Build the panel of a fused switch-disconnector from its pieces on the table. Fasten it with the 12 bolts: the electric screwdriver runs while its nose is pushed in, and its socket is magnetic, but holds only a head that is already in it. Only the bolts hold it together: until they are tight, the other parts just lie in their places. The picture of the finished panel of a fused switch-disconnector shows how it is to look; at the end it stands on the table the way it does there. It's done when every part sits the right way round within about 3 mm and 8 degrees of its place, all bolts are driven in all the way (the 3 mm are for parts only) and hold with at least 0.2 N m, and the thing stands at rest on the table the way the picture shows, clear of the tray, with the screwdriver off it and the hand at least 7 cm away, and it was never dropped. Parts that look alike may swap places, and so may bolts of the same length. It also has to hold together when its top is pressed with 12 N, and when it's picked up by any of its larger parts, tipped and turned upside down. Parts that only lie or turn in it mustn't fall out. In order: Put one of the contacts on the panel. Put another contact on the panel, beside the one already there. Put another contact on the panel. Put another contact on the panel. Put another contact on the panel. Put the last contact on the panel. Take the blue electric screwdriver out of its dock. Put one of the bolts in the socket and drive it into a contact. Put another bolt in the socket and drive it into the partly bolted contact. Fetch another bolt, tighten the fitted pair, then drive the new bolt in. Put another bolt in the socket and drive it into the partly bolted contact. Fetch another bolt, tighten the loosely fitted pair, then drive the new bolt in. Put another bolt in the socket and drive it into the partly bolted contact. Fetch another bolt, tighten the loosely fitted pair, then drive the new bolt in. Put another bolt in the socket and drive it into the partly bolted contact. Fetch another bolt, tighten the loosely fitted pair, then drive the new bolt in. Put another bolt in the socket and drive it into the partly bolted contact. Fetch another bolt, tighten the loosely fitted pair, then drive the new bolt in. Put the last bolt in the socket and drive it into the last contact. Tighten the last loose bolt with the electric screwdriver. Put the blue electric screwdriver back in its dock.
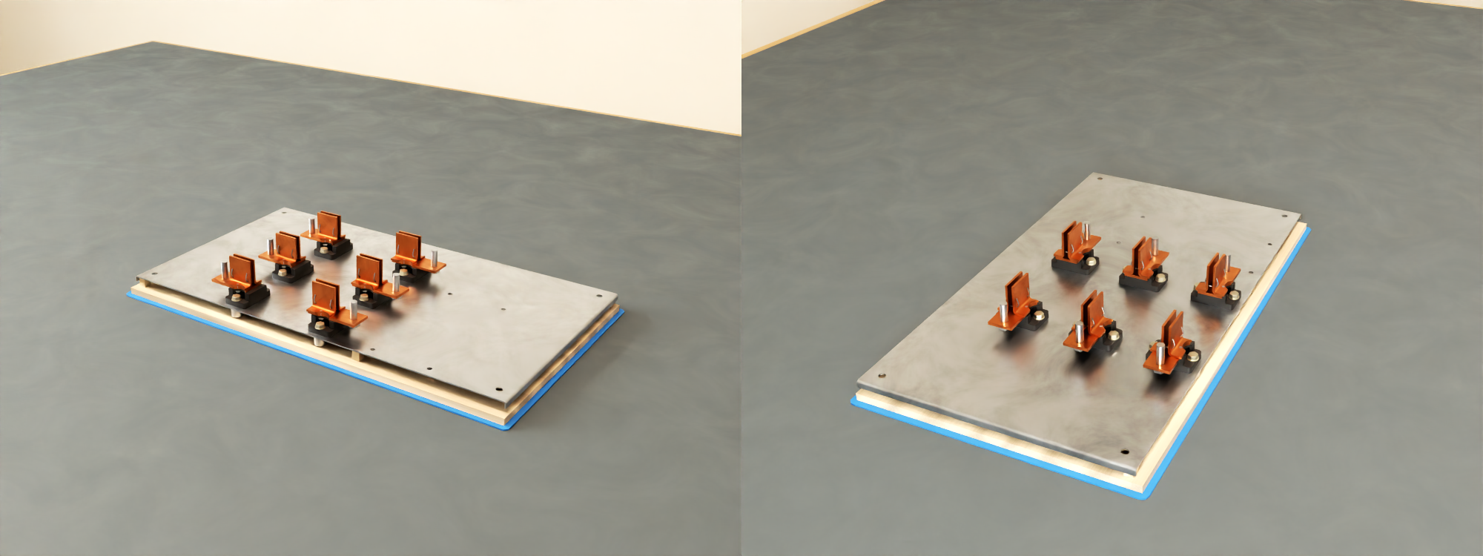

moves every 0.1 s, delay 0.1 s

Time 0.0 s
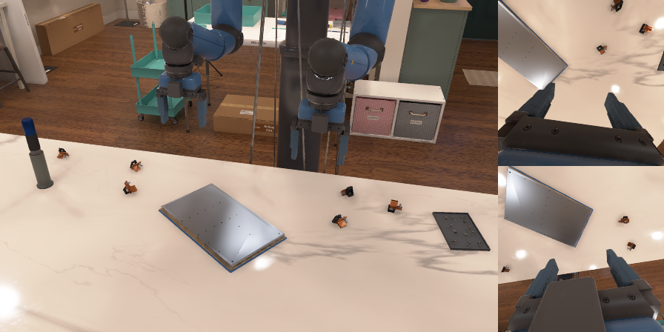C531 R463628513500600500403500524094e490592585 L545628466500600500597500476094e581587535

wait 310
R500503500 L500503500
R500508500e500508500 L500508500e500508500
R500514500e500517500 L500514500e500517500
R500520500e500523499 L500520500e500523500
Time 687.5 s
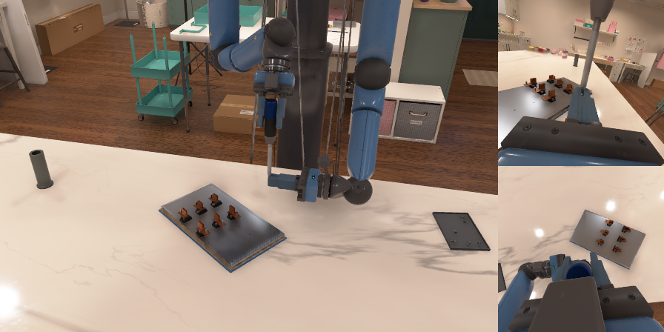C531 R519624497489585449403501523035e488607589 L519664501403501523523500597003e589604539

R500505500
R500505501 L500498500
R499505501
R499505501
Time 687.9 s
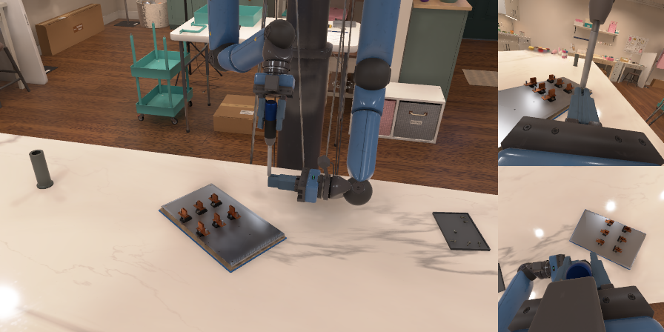C531 R519625497489585449403501523035e487607590 L519665501403501523523500597003e589604539

hold
R500503500
L500498500
R500503500 L500498500500500501509
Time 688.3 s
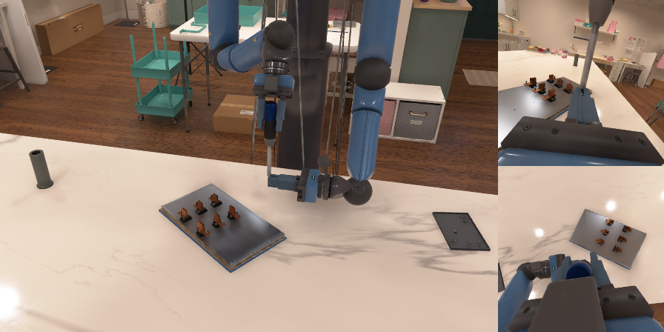C531 R519625497489586449403502523035e487607590 L519665501403501523523500597003e589604539

hold
R500501501
R500499501
R500498501
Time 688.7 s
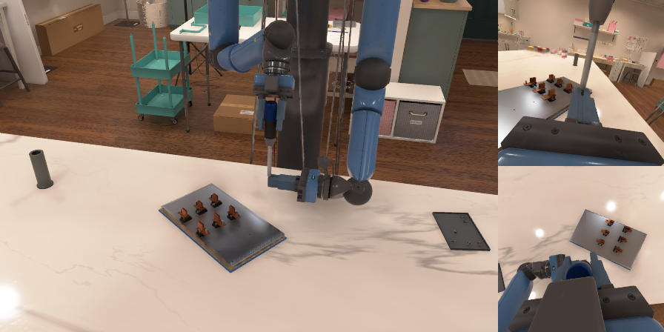C531 R519625497489585449403502523035e487607590 L519665501403501524524500597003e589604539

R500498500
hold
hold
hold
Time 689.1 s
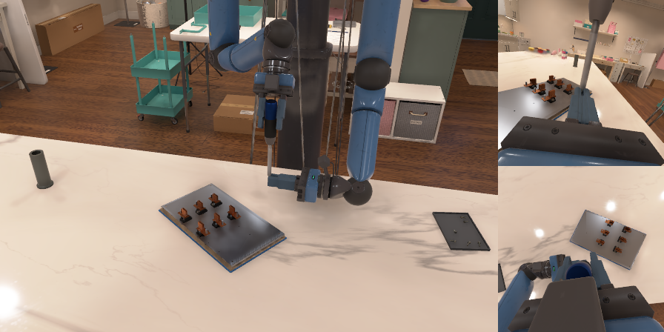C531 R519624497489585449403502523035e488607590 L519664501403500524524500597003e589604538

hold
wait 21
L500500500500500500514
L500500500500500500511
hold
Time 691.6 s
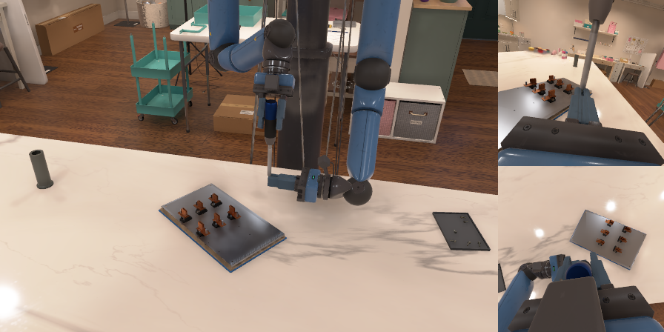C531 R519624497489585449403502523035e488607590 L519664501403500524524500597003e589604538

R500499501501500500500
hold
L500499501
hold
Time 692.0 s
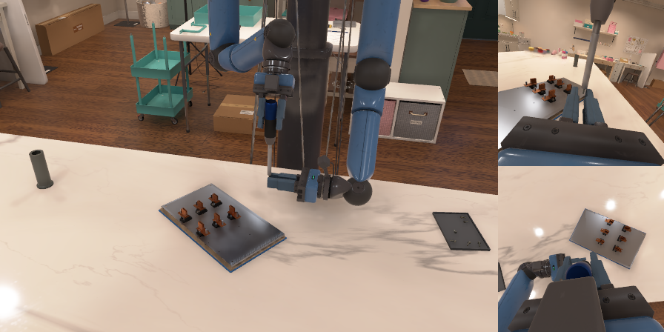C531 R519624497489586450403501523035e488607589 L519664501403500523523500597014e589604538

hold
hold
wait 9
R500495500
R499487500
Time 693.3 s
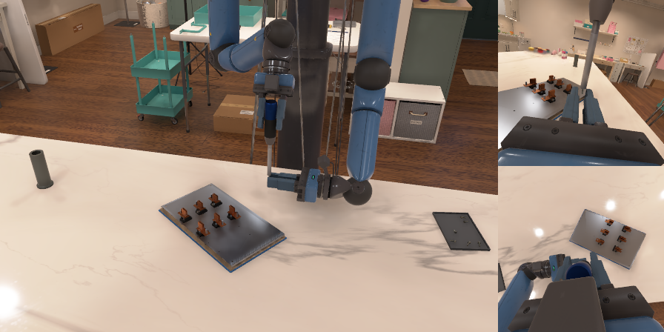C531 R519624497489586450403501523035e488607589 L519664501403500524524500597014e589604539

R492488495
R479499488
R468510481 L505500499
R463515477 L514500497
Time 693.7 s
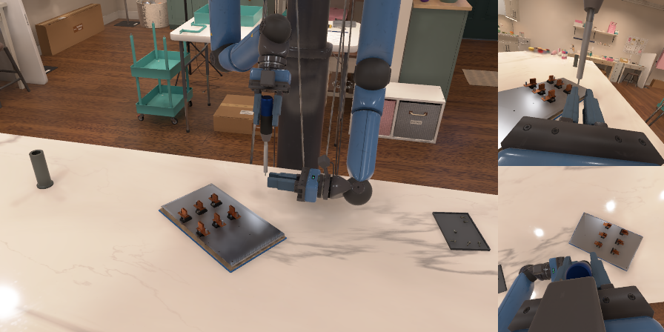C531 R516621495489586450403502523035e489607588 L519664501403500524524500597014e589604539

R462515476 L525500493503497497497
R464514477 L536501490507493491509
R472513483 L544504489511489485500
R482512489 L550506488514485481497
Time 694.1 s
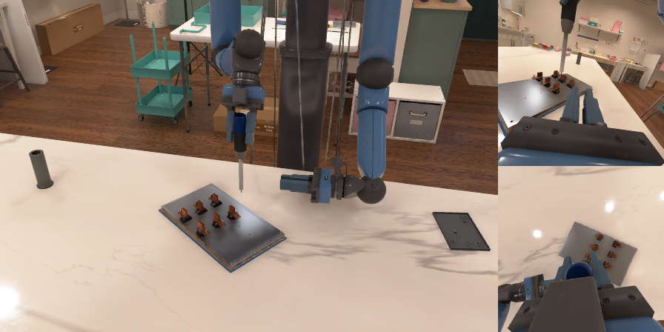C531 R498629484490586450403502523035e490607587 L529665498402505519518494598011e593606544

R490511494 L552507487516483479500
R495512497 L552508487516482478497
R498513499 L553509487517482477500
R499513500 L555509487517482477500
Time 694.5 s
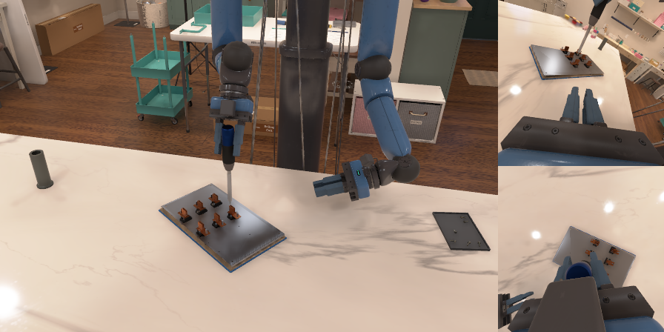C531 R493634480489586450403502523035e490607586 L552668492406533499489471595013e595607560

R499509501 L556509488517482477500
R500504501 L556508489517482477500
L556507490516482477500
L558506490516482477500
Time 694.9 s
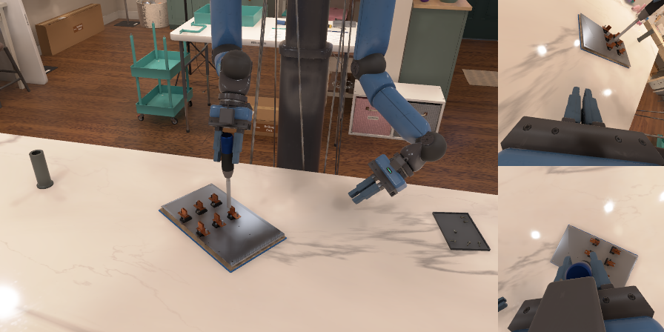C531 R492639480489586450403502524035e490607587 L576671487424564488453458577009e593607564

L559506490517482477500
L560506490517482477500
L559506490517483477500
L557505490517483477500
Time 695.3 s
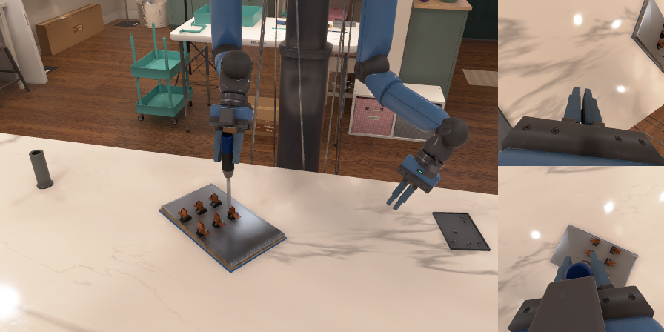C531 R492639480489586450403502524035e490607587 L602674483453588491422463550009e595607559

L556504491517482476500
L556503492517482476500
L550504493515485479500
L539507494512488484500
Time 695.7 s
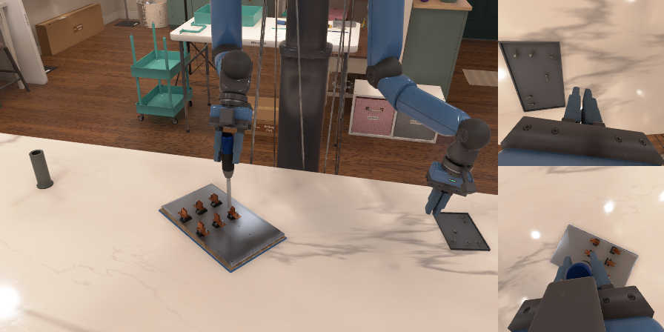C531 R492639480489586450403502524035e490607587 L627676479485599506403484519009e601606547

L525510495508492489500
L513512497504496494500
L504510499501499497500
L501504500
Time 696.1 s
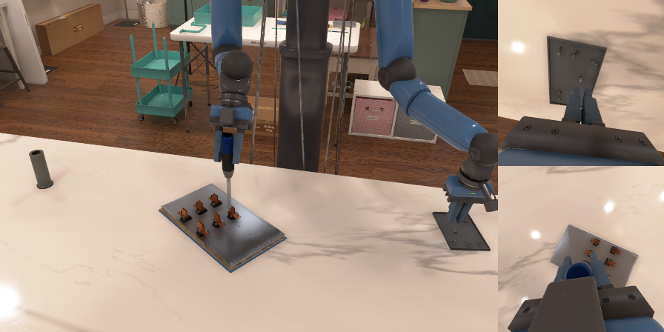C531 R492639480489586450403501524035e490607587 L639681477500598518400499505009e605603537

hold
hold
hold
hold
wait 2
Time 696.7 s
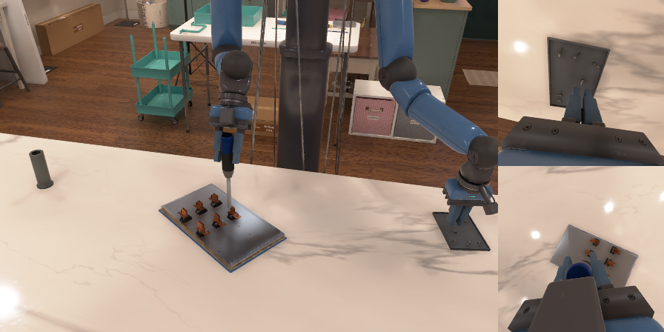C531 R492639480489586450403501524035e490607587 L639682477501598518400500505009e605603536

hold
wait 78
R500501500 L501502500
R499504501 L502504499500501500500
R499505501 L502505499500502500500
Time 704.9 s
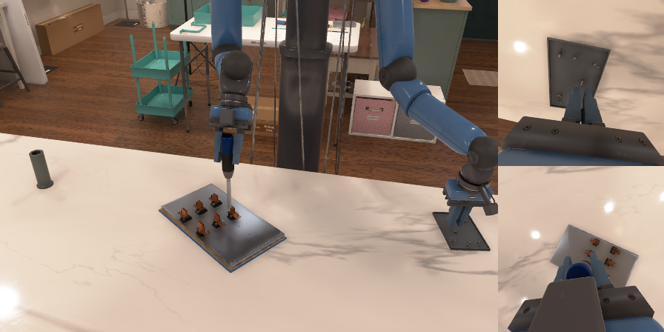C531 R492639480489586450403502524035e490607587 L639682477501598518400500505009e606603536

R500506501 L501505500500502500500
R500506501 L500505500500502500500
R500505501 L500504500500502500500
R500504501 L500503500500502500500
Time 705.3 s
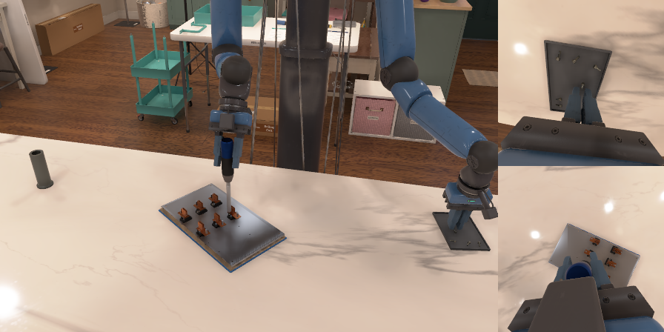C531 R492642481489586450403501524035e490607588 L639685477502598519400500509009e606603535

R500503500 L500502500
R500502500 L500502500
L500502500
R500500501 L500502500
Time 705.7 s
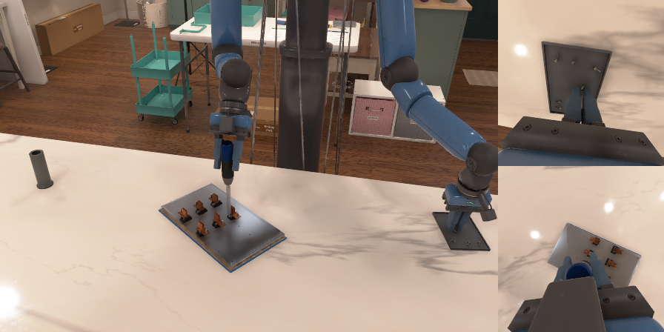C531 R492644480489586450403501524035e490607588 L639686477502598518400500510009e606603535

L500502500
R501500501
L500501500
R500500501
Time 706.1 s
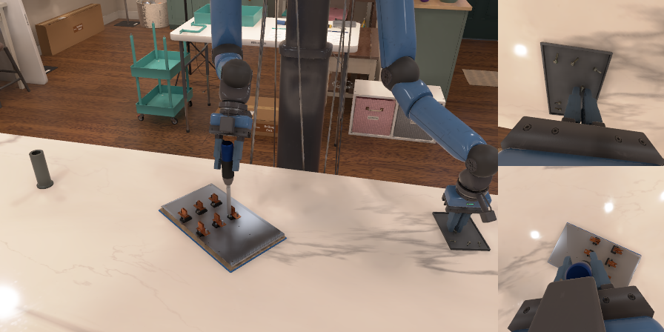C531 R492644481489586450403501524035e489607589 L639687477502598518400500510009e606602534

hold
R499500500
R499500499 L500501501
R500500499
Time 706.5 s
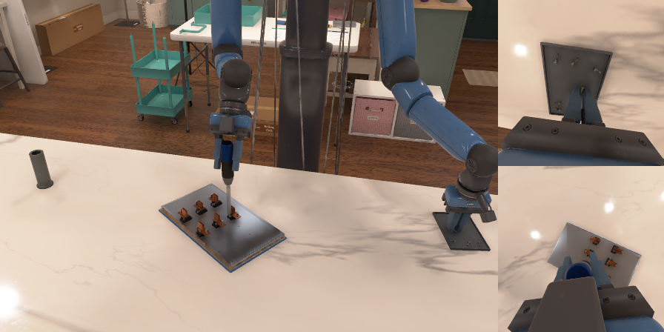C531 R492644481489586450403502524035e489607589 L639687477502598518400500510009e606602534

R501500500
R502500501
hold
hold
